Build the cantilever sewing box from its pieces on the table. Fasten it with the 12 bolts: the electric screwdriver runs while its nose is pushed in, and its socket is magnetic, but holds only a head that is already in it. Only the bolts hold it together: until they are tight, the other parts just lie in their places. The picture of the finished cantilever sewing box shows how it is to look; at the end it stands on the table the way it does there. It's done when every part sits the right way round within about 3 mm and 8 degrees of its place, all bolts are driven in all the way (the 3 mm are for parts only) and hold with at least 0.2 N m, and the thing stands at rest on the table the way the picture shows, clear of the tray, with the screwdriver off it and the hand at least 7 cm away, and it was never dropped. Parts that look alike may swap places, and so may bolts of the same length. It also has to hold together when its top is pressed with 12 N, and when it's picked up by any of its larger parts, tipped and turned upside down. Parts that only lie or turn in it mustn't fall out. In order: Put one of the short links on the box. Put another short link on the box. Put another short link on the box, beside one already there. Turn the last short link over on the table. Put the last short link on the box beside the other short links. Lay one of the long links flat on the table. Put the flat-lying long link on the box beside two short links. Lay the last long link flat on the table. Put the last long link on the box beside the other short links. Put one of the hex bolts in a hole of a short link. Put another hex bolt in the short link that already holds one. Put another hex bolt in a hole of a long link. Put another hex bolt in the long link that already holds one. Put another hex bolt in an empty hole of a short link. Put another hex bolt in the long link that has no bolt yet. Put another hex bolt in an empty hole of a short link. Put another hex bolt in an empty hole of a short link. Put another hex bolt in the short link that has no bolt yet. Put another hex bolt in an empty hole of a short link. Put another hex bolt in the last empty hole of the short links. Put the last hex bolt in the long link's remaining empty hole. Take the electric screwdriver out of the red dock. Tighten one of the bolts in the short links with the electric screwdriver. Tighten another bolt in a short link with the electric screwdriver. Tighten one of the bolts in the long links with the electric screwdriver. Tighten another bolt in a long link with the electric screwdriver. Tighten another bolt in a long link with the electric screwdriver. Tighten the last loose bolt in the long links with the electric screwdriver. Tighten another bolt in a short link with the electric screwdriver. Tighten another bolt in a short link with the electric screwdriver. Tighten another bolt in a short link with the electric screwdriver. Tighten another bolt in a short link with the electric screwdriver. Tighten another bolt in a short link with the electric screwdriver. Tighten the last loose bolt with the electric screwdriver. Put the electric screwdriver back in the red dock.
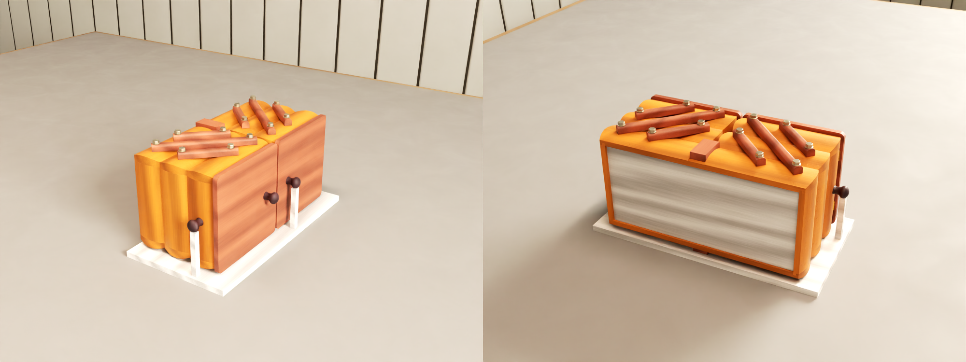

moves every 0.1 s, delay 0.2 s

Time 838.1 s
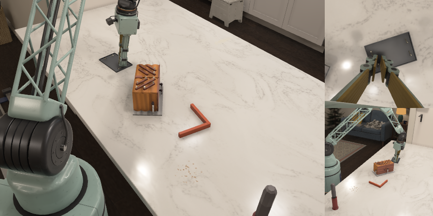C540 R451698572486599497473499596007e448527499

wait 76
R500499500
R500497500
R500493499499499500500
R501488497498498501500
R503482494495495501500
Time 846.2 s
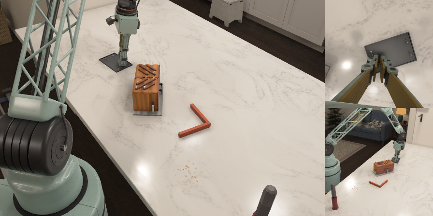C540 R451697572486599497472499596007e448526499

R505477491492492502500
R506473488489488503500
R508471484486485503500
R509472482483483503500
